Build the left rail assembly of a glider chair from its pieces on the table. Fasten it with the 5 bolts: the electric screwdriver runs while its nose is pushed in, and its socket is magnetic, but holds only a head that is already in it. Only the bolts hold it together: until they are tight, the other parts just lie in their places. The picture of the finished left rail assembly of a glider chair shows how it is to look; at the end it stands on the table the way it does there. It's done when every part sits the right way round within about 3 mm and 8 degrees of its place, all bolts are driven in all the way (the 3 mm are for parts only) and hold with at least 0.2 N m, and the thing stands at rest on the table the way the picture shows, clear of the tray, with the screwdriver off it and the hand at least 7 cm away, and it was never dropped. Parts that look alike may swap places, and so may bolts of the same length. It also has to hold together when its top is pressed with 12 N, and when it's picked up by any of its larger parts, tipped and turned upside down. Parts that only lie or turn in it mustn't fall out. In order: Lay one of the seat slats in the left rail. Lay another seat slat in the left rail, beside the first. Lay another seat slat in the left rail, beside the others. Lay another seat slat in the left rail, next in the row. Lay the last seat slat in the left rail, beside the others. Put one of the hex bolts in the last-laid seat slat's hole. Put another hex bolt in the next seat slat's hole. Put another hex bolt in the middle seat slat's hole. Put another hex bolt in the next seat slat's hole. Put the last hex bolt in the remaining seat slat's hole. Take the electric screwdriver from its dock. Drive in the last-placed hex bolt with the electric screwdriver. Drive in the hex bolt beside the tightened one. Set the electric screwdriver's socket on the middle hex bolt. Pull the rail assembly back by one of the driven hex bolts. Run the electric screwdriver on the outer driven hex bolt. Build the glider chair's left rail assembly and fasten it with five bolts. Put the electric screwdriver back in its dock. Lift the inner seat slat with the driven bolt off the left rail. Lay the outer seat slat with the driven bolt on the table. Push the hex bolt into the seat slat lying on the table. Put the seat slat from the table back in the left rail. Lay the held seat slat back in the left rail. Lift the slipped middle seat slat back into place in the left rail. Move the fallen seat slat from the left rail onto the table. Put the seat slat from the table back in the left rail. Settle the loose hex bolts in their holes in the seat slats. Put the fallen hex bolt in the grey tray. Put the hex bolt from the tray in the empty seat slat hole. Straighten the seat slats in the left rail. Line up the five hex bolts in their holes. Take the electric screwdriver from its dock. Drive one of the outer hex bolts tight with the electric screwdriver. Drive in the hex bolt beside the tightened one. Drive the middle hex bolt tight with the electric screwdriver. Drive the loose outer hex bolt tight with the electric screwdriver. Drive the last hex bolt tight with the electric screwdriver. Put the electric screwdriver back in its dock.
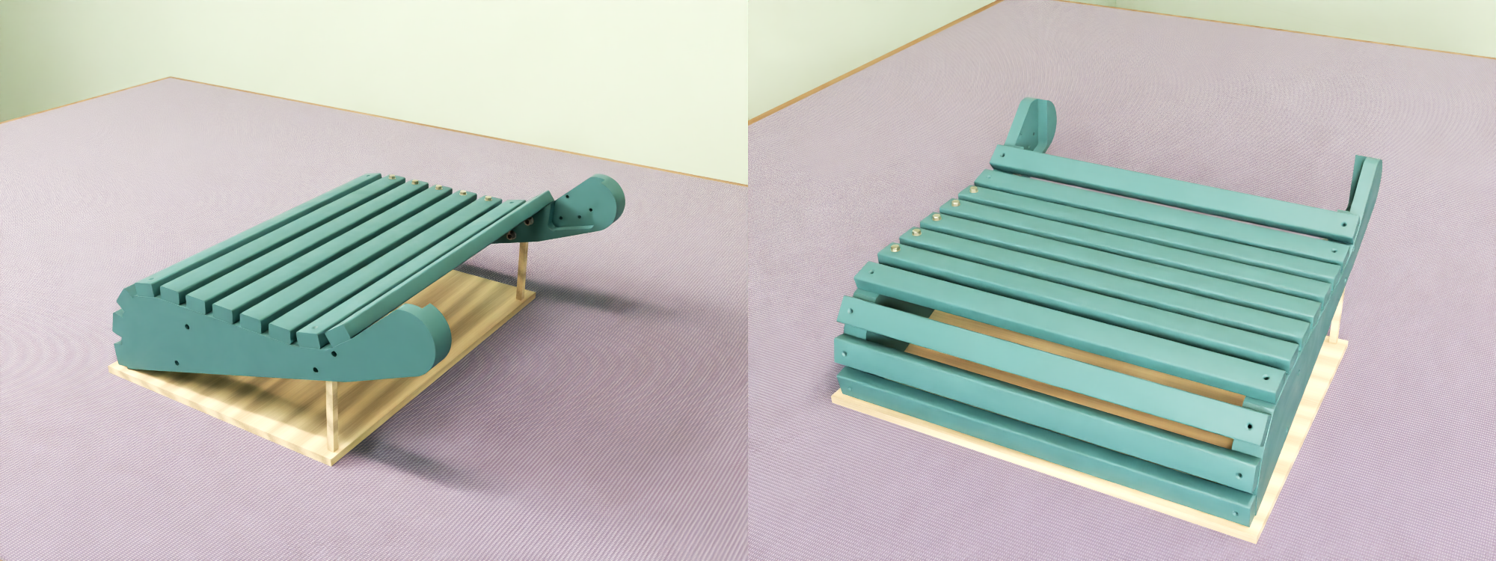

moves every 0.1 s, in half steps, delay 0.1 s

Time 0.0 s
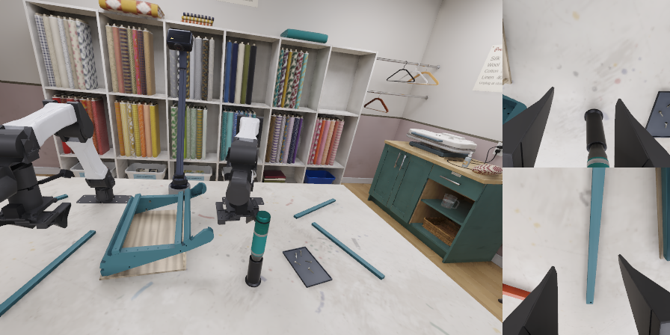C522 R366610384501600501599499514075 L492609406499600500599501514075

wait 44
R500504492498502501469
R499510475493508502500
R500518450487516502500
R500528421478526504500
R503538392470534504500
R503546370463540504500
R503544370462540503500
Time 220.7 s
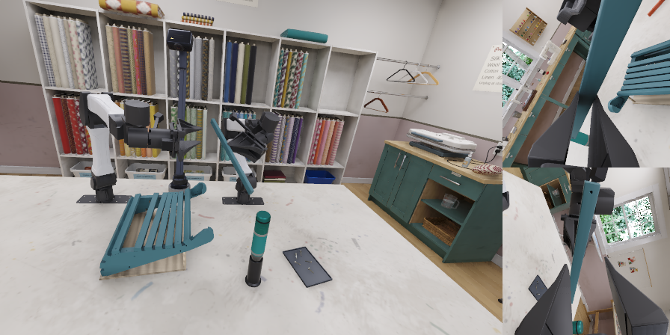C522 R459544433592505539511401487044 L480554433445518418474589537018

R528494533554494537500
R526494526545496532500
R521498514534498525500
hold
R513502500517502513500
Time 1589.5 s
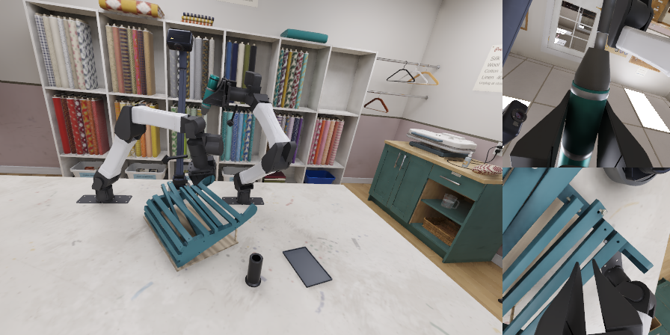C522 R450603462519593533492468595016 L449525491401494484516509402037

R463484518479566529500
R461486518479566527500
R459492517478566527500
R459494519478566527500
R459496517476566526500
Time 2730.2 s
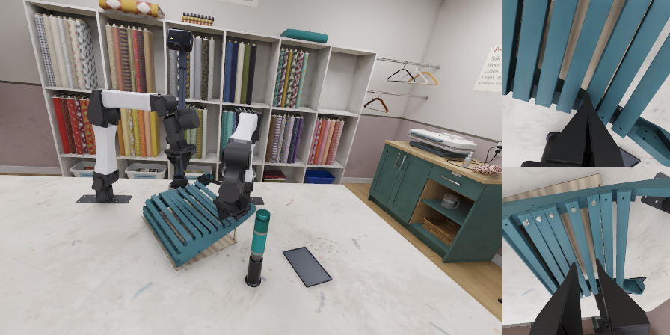C522 R438590456533594490573481565024 L480613415494600504569501572000

hold
hold
hold
L492518498504498501500
hold
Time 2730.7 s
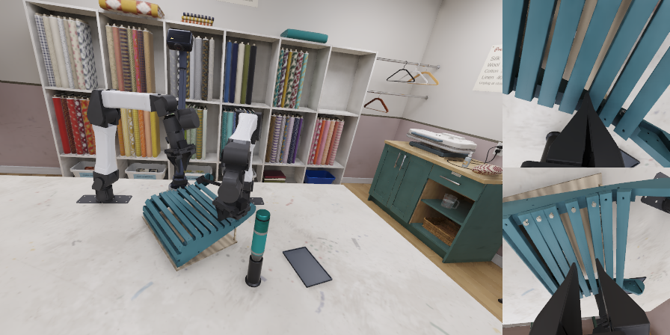C522 R438590456534594490573481565024 L479614414494600503568501573000

hold
hold
hold
hold
hold
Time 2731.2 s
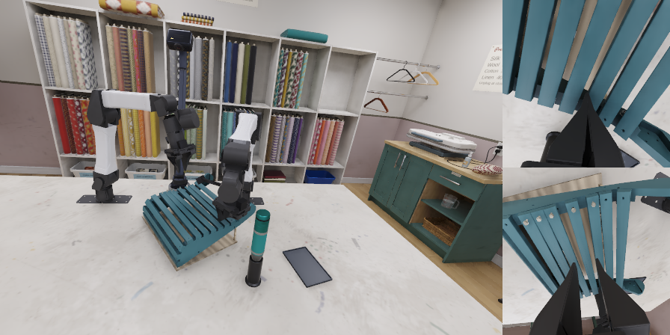C522 R438590456534594490573481565024 L479614414494600503568501574000

hold
hold
hold
hold
hold
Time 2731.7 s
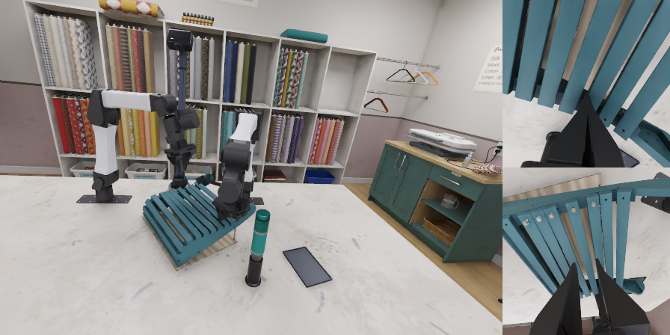C522 R438590456534594490573481565024 L479614414494600503568501574000

hold
hold
hold
hold
hold
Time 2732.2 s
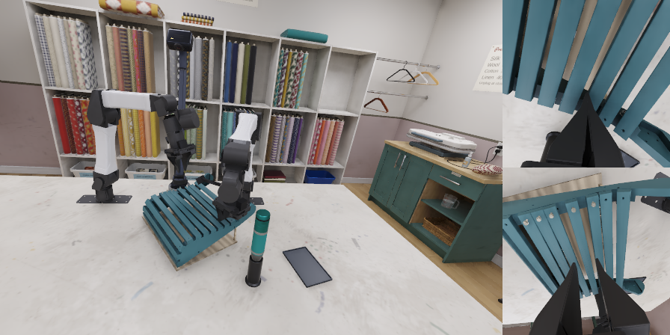C522 R438590456534594490573481565024 L479614414494600503568501574000

hold
hold
hold
hold
hold
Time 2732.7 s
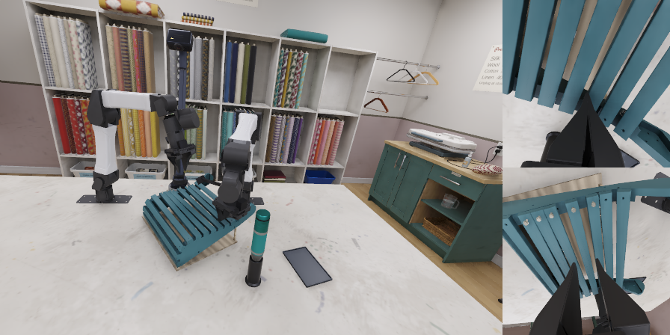C522 R438589456534594490573481565024 L479614414494600503568501574000

hold
hold
hold
hold
hold
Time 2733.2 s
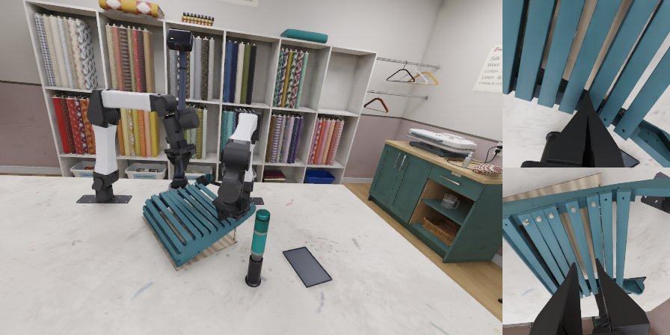C522 R438589456534594490573481565024 L479614414494600503568501574000

hold
hold
hold
hold
hold
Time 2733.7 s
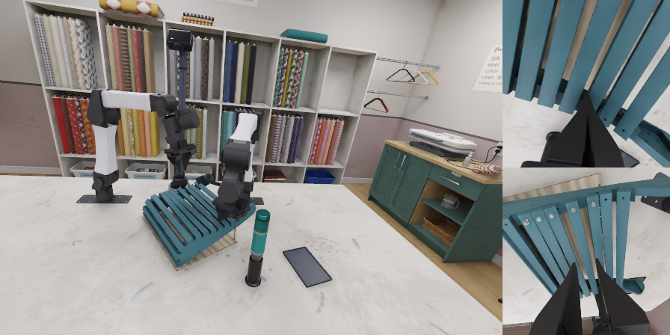C522 R438589456534594490573481565024 L479614414494600503568501574000

hold
hold
hold
hold
hold
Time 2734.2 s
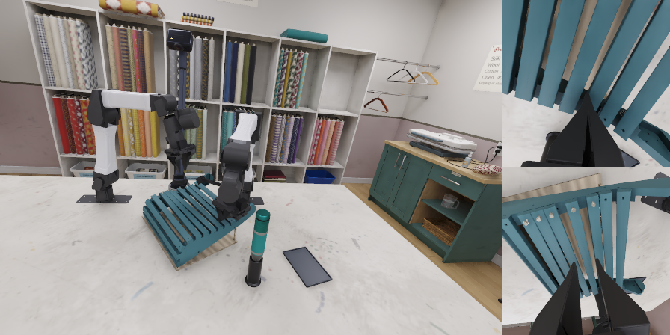C522 R438589456534594490573481565024 L479614414494600503568501574000

hold
hold
hold
hold
hold
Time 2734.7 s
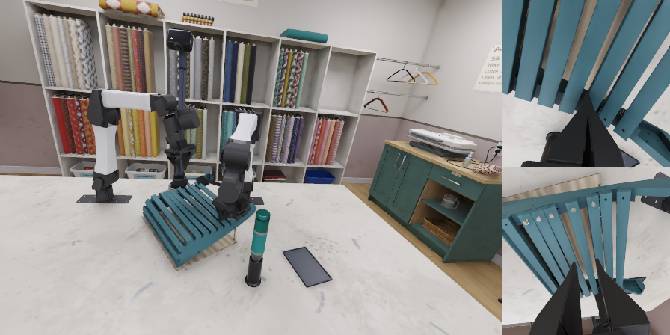C522 R438589456534594490573481565024 L479614414494600503568501574000

hold
hold
hold
hold
hold
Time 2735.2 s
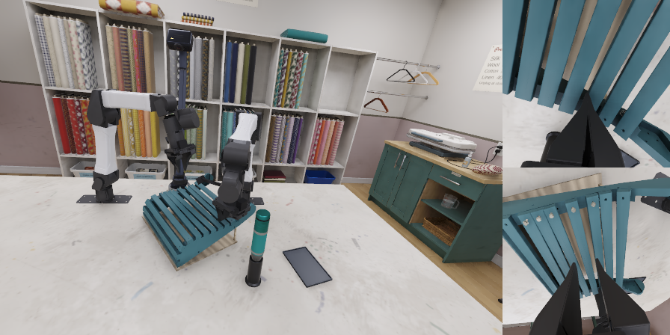C522 R438589456534594490573481565024 L479614414494600503568501574000

hold
hold
hold
L492512498501498502500
L496492499496500501500
